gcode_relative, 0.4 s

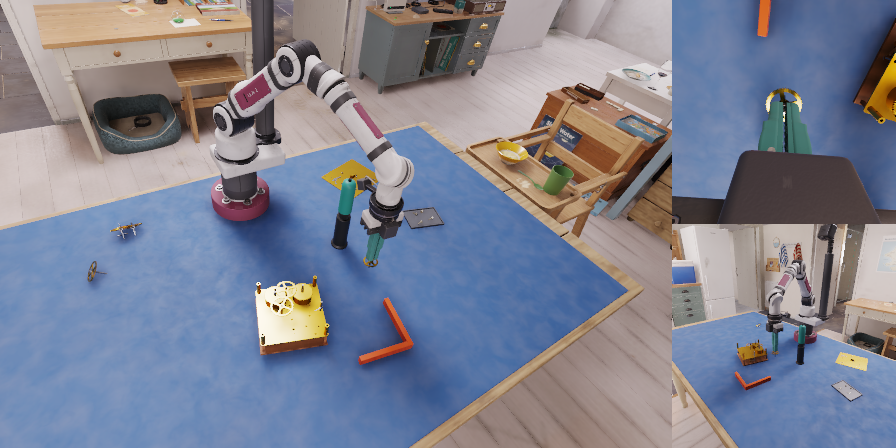R 443 154 141, 0 1 -100, -12 -99 -1, 2. Camera 864 -286 812, -57 43 -70, 51 85 11

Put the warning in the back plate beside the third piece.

G91 G1 X32.3 Y-83.1 Z-5.7 A-0.1 B0.4 C-5.6 S0.0
